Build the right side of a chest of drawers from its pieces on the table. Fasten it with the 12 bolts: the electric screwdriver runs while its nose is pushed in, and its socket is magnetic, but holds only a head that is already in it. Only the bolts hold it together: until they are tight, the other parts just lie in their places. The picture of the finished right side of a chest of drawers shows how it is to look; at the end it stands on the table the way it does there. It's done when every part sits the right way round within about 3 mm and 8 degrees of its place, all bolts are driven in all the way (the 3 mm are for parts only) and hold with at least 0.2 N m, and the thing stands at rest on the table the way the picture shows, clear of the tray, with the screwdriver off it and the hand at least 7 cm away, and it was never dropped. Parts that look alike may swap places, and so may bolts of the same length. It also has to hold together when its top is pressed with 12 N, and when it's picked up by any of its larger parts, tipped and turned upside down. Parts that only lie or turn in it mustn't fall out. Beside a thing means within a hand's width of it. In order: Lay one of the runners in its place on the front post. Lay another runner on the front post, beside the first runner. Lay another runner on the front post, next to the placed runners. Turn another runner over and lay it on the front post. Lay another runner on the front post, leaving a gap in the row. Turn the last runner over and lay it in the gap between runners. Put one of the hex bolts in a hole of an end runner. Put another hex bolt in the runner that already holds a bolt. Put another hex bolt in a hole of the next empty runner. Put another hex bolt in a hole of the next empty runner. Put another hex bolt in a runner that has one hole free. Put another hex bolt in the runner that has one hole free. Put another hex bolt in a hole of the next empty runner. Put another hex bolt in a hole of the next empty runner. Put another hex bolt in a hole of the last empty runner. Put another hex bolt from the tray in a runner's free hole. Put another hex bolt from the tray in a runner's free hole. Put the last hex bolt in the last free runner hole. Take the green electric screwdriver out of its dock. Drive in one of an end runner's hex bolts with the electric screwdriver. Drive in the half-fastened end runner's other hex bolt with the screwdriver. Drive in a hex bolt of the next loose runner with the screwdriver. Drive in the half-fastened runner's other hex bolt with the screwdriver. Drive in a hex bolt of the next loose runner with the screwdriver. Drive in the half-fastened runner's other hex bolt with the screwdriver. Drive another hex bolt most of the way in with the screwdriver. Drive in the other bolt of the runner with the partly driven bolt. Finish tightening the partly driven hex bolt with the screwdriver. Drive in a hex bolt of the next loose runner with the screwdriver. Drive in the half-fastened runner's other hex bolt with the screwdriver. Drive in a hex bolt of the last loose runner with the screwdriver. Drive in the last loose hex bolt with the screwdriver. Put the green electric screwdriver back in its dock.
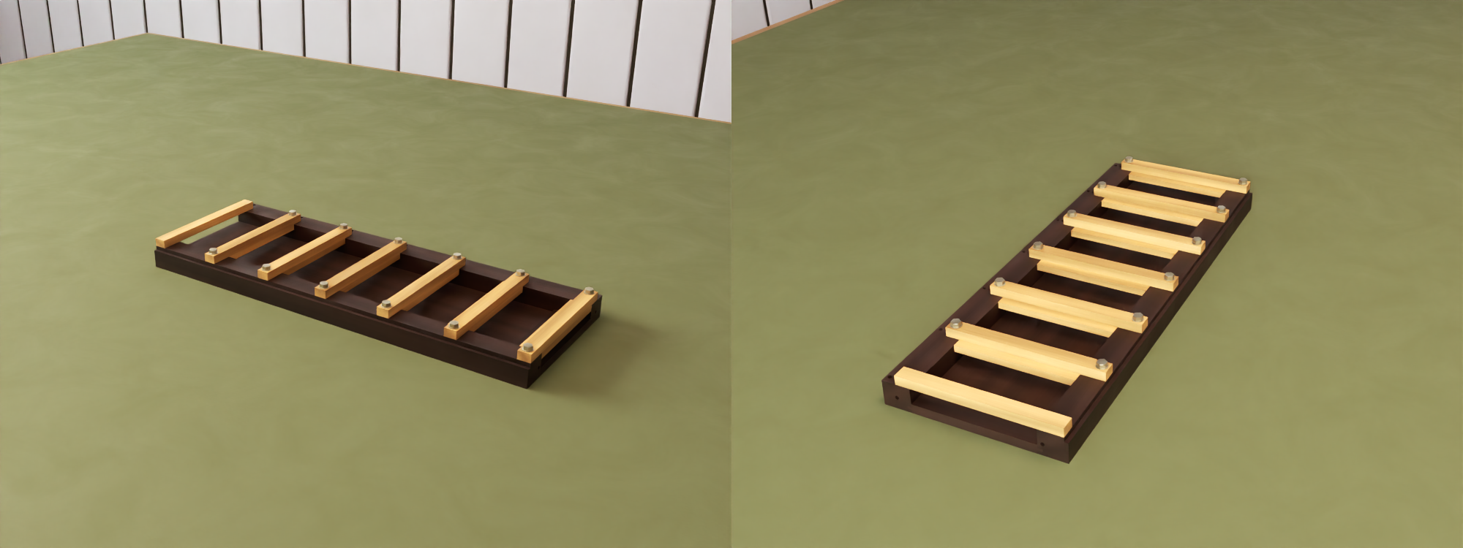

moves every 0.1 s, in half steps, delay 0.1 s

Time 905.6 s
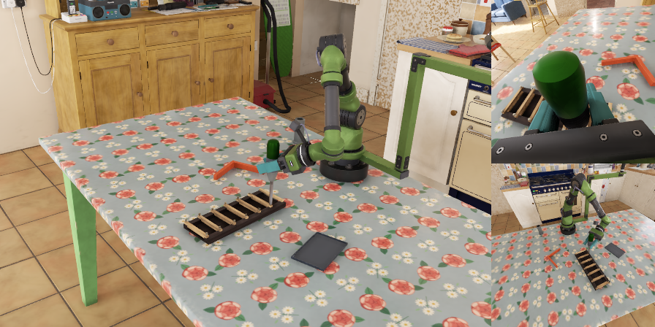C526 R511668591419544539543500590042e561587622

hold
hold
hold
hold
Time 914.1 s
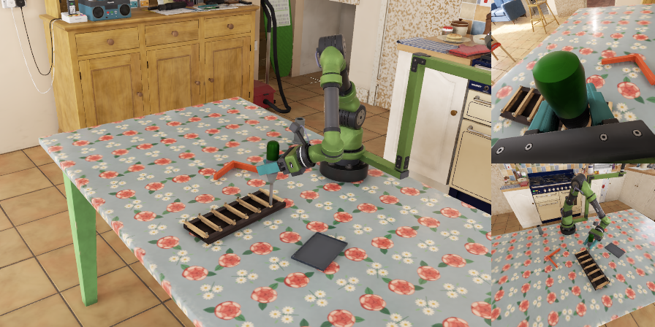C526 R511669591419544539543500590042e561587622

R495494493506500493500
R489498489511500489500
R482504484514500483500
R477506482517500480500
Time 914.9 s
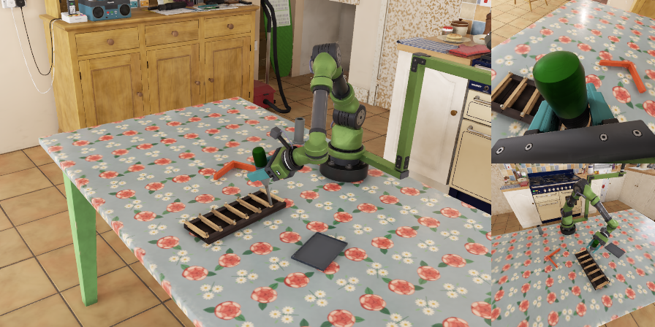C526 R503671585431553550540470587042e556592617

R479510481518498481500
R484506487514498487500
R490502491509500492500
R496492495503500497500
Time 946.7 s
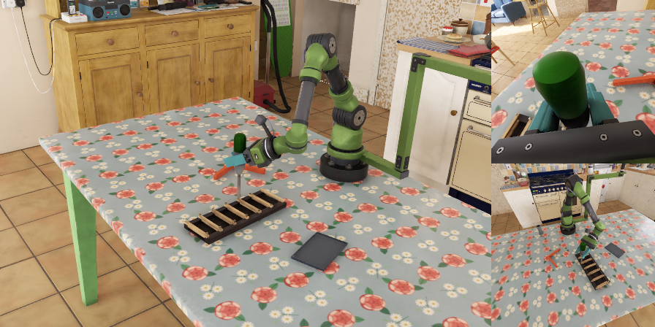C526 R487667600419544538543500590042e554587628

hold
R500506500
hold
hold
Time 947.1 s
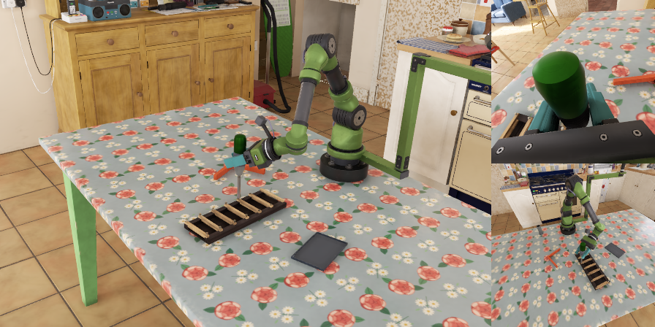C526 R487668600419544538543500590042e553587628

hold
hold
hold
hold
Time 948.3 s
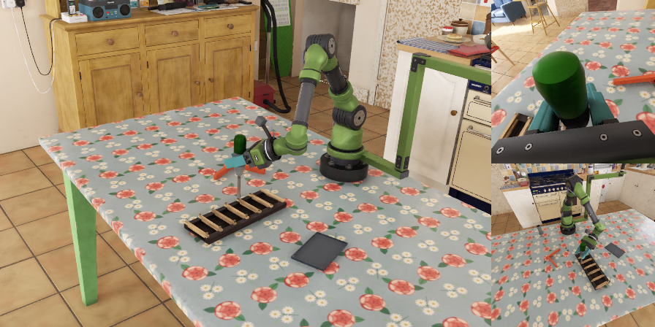C526 R487668600419544539543500590042e553587628

hold
hold
hold
hold
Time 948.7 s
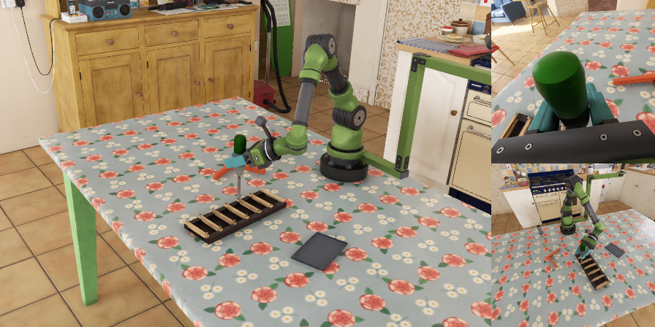C526 R487668600419544538543500590042e553587628

hold
hold
hold
hold
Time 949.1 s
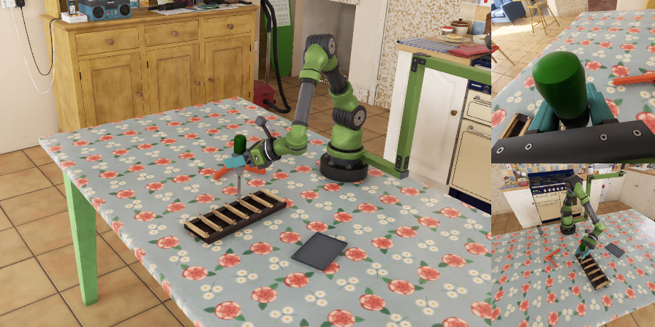C526 R487668600419544538543500590042e553587628

hold
hold
hold
hold
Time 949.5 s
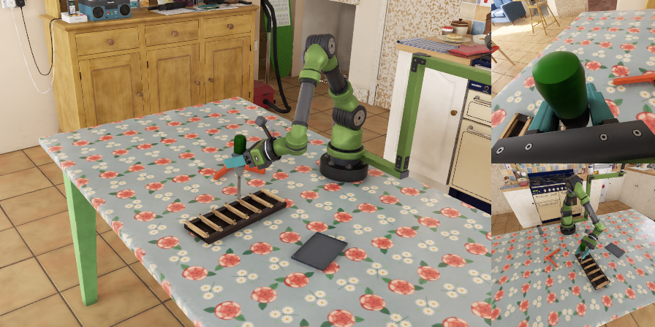C526 R487668600419544538543500590042e553587628

hold
hold
hold
hold
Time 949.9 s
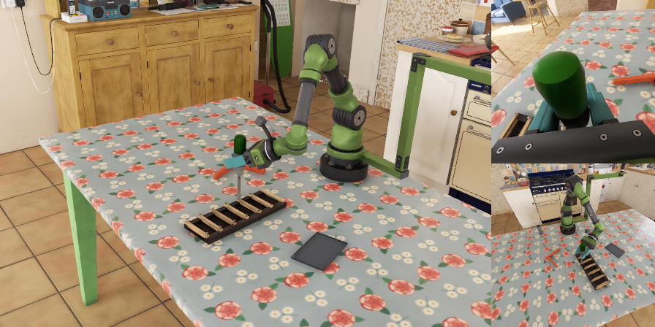C526 R487668600419544538543500590042e553587628

hold
hold
hold
hold
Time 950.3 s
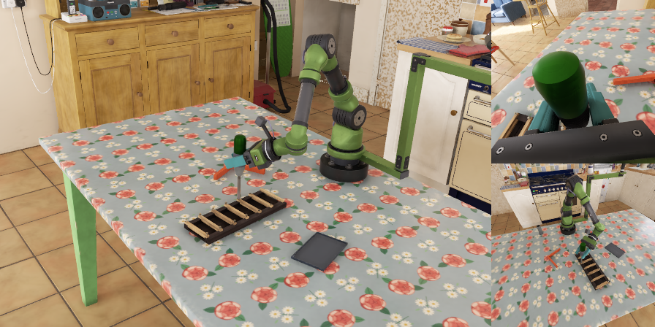C526 R487668600419544539543500590042e553587628

hold
hold
hold
hold
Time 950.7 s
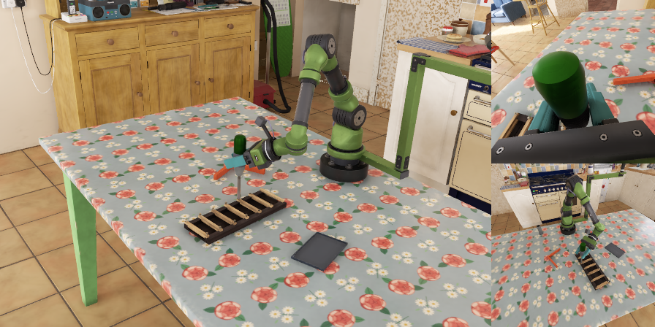C526 R487668600419544539543500590042e553587628

hold
hold
hold
hold
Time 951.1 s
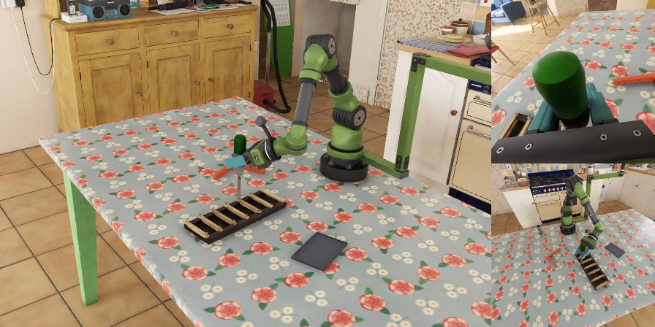C526 R487668600419544539543500590042e553587628

hold
R500504500
R500506500
R500508500
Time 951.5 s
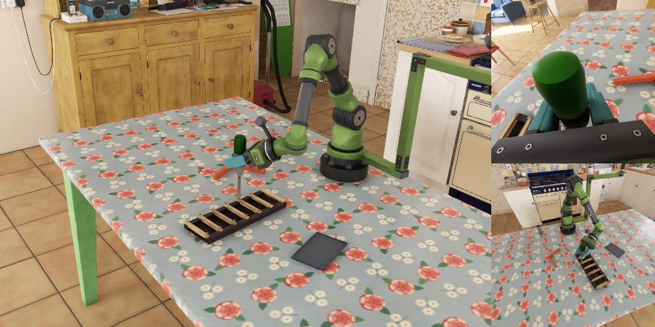C526 R487668600419544539543500590042e553587628

R500508500
hold
R500506500
hold
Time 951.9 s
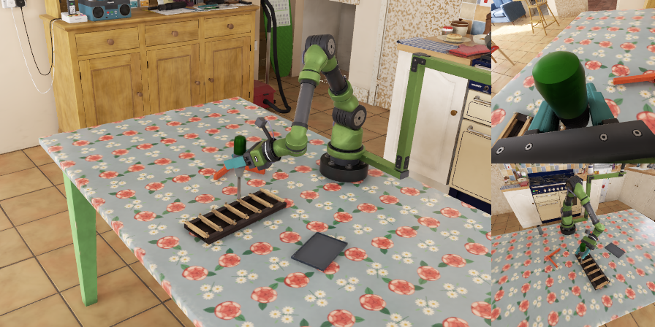C526 R487669600419544539543500590042e553588628

R500506500
hold
hold
R501506502
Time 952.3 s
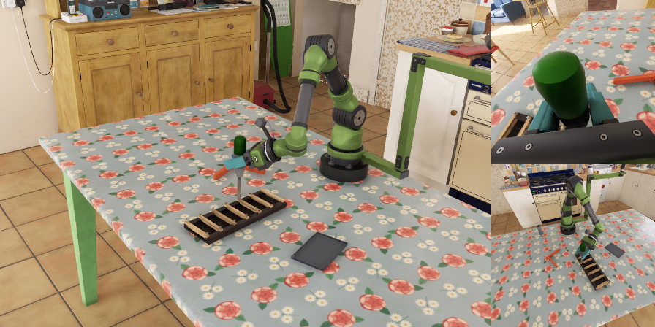C526 R487669600419544539543500590042e553588628

hold
R500506500
hold
hold
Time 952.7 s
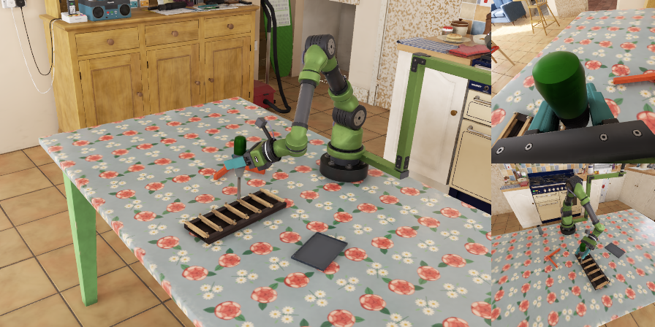C526 R487669600419544538543500590042e553588628

hold
R500506500
hold
R503506501
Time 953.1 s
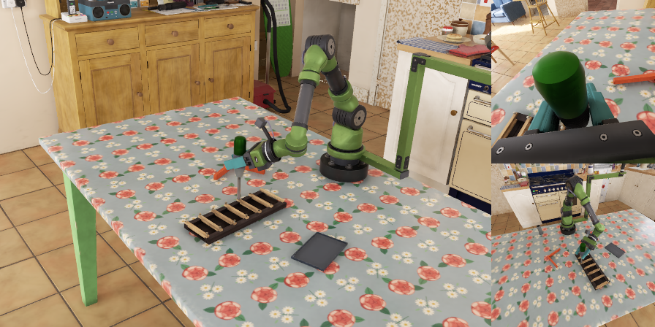C526 R487669600419544538542499591042e553588627

hold
R501508502
hold
hold
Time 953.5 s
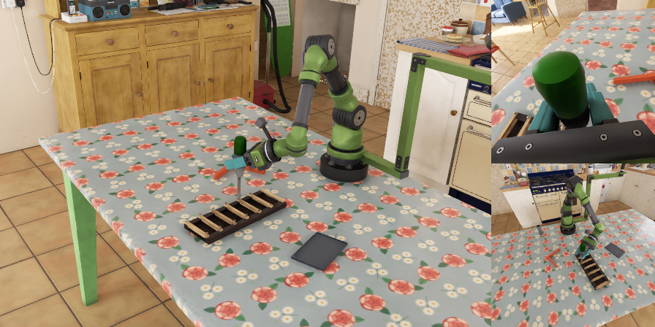C526 R487669600419543538543500590042e553588627

hold
hold
hold
hold
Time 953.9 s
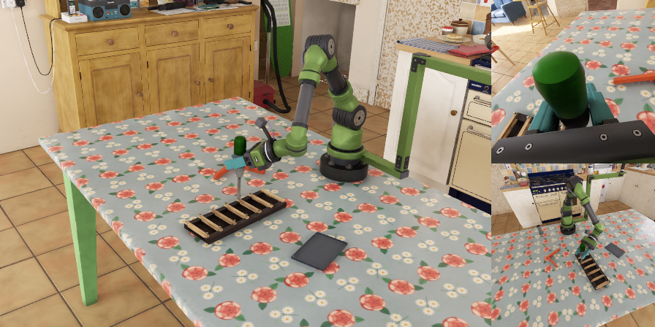C526 R487669600419544538543500590042e553588628

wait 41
R501502497502500499500
R501494493506500499500
R503492486513500501500
R503496477520500502500
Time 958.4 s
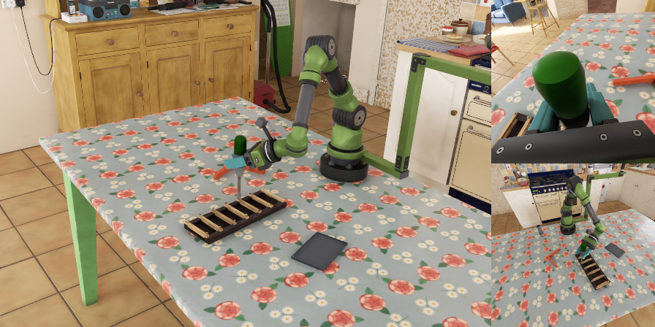C526 R487668599418542540543497590042e553588627

R505498470528500503500
R507500466530500505500e496536450
R509502466531500506500
R508504464531500506500
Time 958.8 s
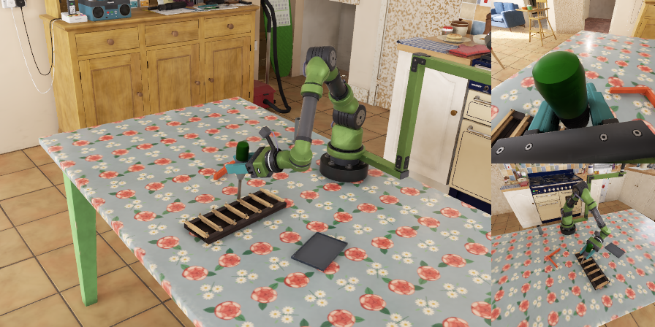C526 R488668592417529548544480588042e553594617

R508504464528500505500
R508504468526500504500
R507502475519498505500
R502500484514500503500
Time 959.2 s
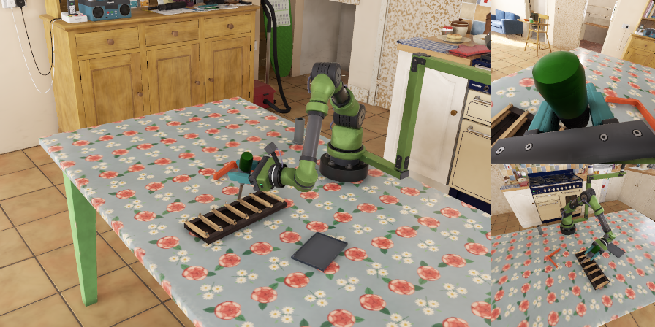C526 R490669585416514553545464582042e555603605

R500492489504500500500
R499480494497500499500
R499470487484500494500
R500466478472500490500
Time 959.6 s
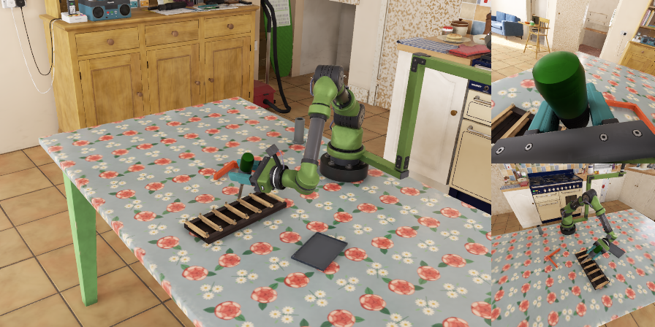C526 R490667583416513553545462581042e557604603

R500472470460500487500
R501484467454502485500
R502496469460502487500e481482532
R502506475467500490500
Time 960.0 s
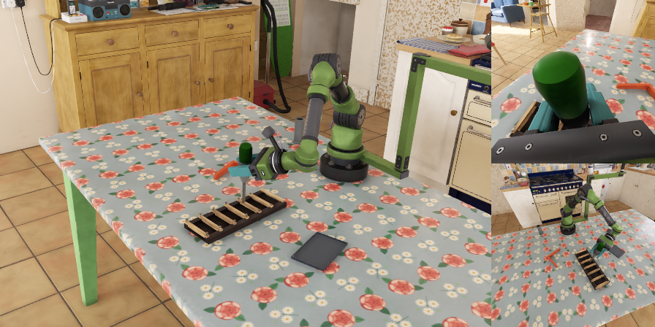C526 R490662577419537546543483589042e556597611

R499510483477500492500
R500510489485500496500
R499510494492500497500
R500508496495500498500
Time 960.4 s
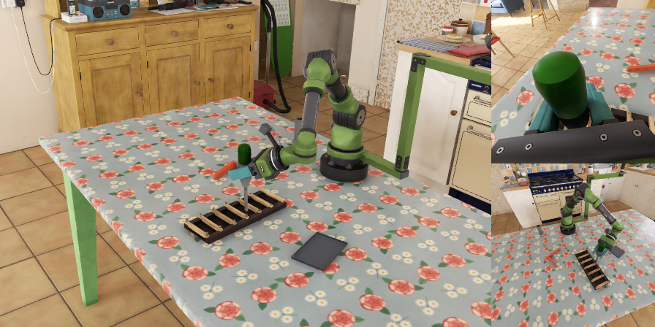C526 R490664573421547540543495590042e553596614

R501504497
R500502500
hold
hold
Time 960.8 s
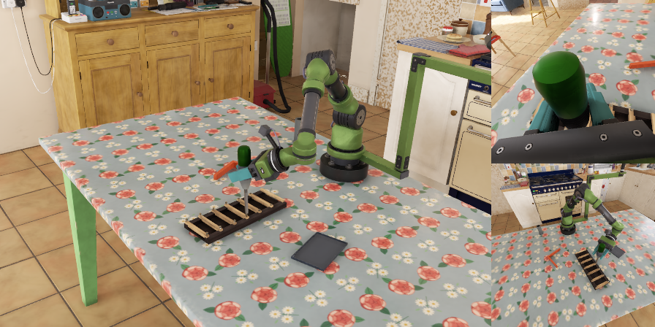C526 R490666573422548539543496590042e552597614

hold
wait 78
R501498497499500503500
R498496496497500508500
R498498496496500510500
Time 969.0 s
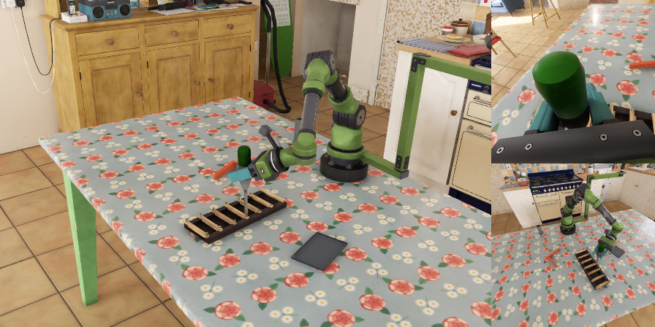C526 R490665573421547539543497590042e552597614

R498504496
R501508497
R500508500
R501506502
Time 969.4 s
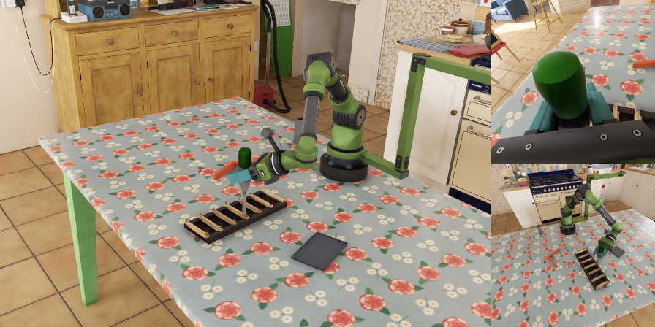C526 R490667572419545538543500590042e552597613

R501504502
R503500503
R503500503
R503498503
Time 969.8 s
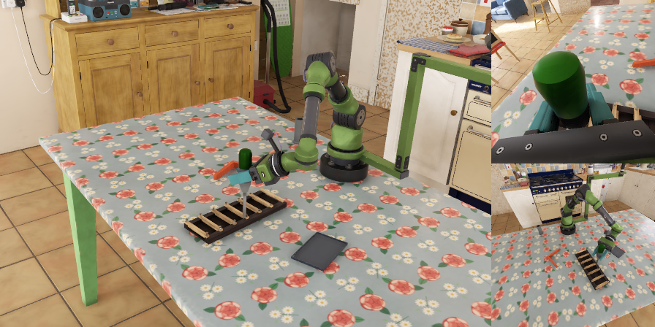C526 R491667573419545538543500590042e552598613

hold
hold
hold
hold
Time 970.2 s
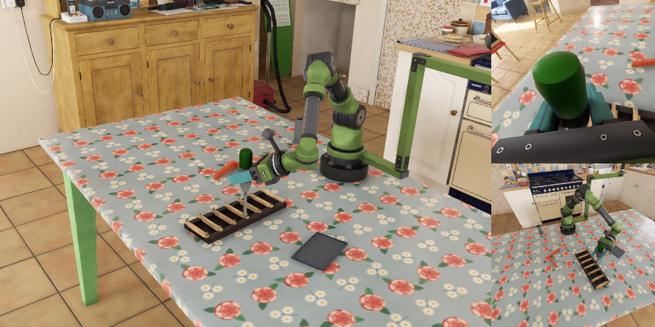C526 R491667573419545538543500590042e552597613

R500494500
R502492499
R503488501
R505488502
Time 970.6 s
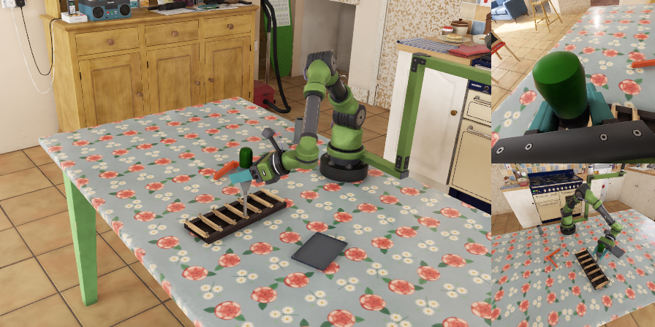C526 R491667573419545538543500590042e553597613

R509492505
R511498506
hold
R503498501
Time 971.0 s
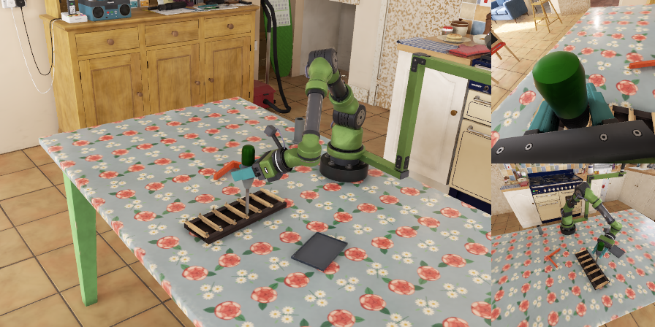C526 R493665574419545538543500590042e554595614

hold
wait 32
R498502501
R498506501
R498508501
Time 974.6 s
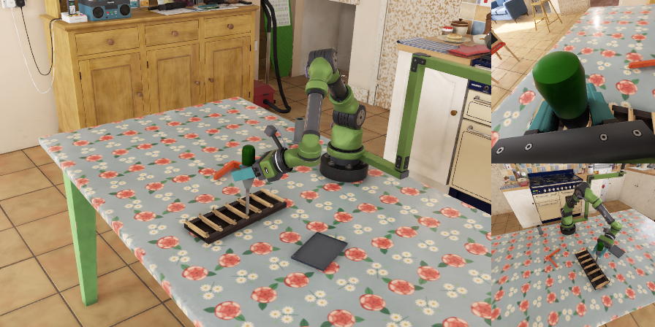C526 R492666574419545538543500590042e554595614

R500506500
hold
hold
hold
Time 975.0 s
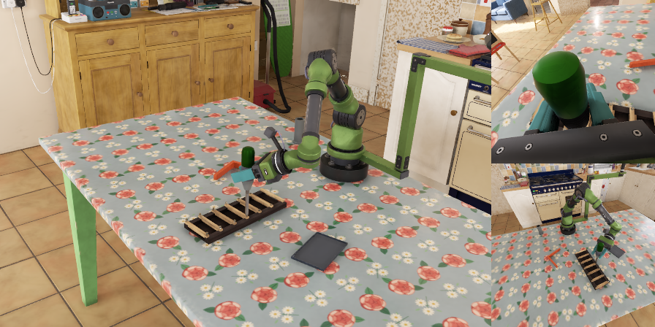C526 R492667574419545538543500590042e553596614

hold
hold
hold
hold
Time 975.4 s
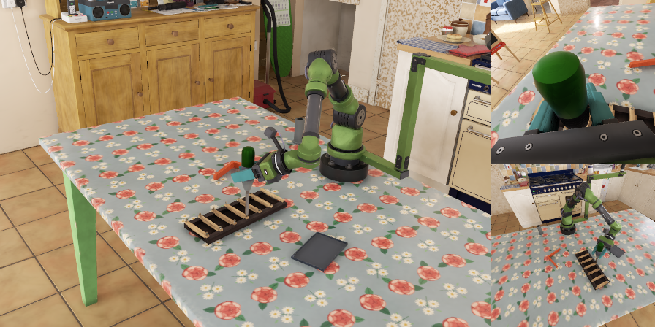C526 R492667574419545538543500590042e553596614

hold
hold
hold
hold
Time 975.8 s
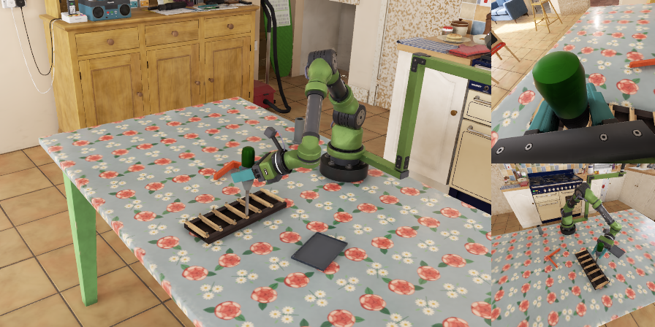C526 R492667574419545538543500590042e553596614

hold
hold
hold
hold
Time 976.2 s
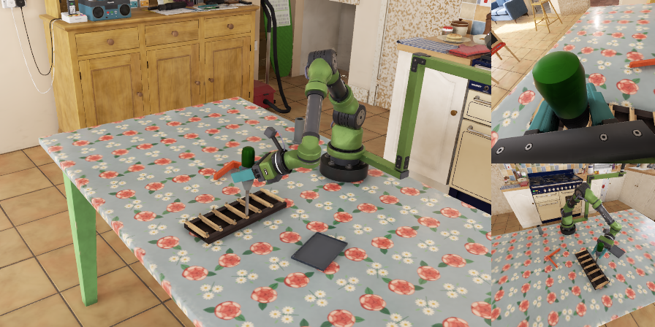C526 R492667574419545538543500590042e553596614

hold
hold
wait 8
R501500502
R501502502
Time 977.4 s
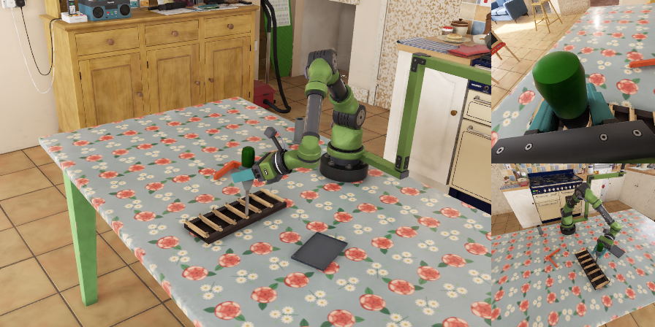C526 R492667574419545538543500590042e553596614

R501506502
R501510502
hold
hold
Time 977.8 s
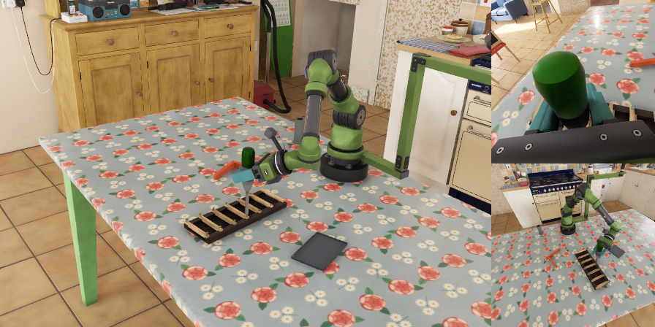C526 R492667575419545538543501590042e553596614

hold
R503506501
hold
R501506502
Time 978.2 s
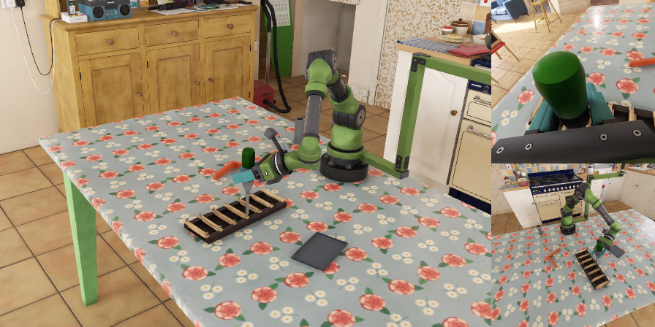C526 R493668575419545538543500590042e553596614

R500506500
R500506500
R500506500
hold
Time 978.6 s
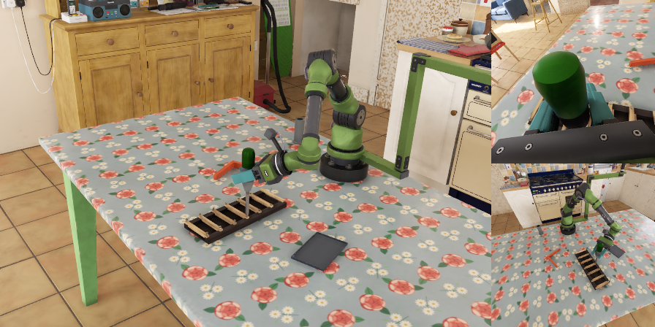C526 R493668575419545538543500590042e553596614

hold
hold
hold
hold
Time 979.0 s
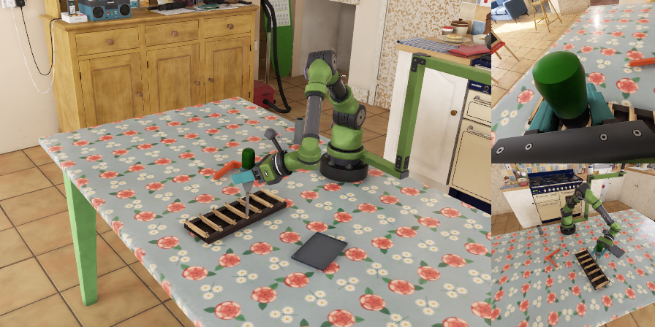C526 R493668575419545538543500590042e553596614

hold
hold
hold
hold
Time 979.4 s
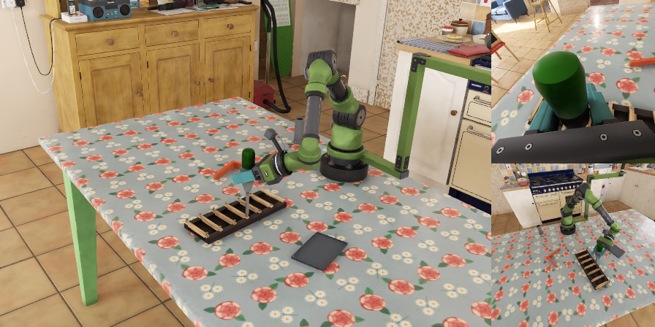C526 R493668575419545538543500590042e553596614

hold
hold
hold
hold
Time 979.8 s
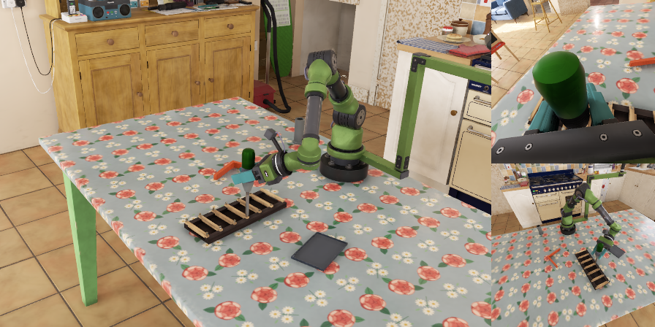C526 R493668575419545538543500590042e553596614

hold
hold
hold
hold
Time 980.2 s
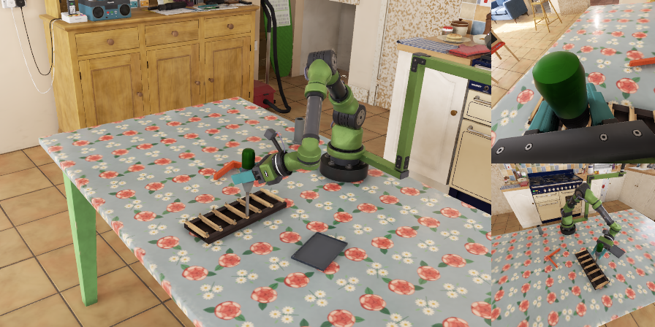C526 R493668575419545538543500590042e553596614

hold
hold
hold
hold
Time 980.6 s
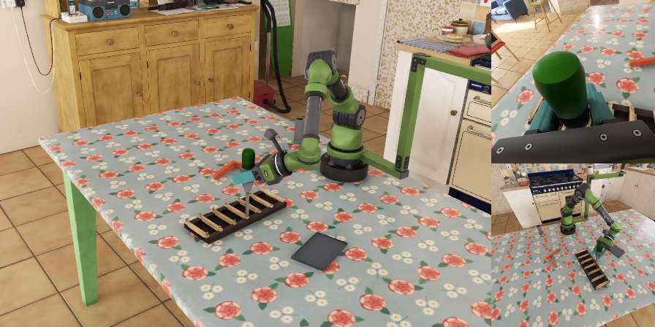C526 R493668575419545538543500590042e553596614

hold
hold
hold
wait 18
R500504500
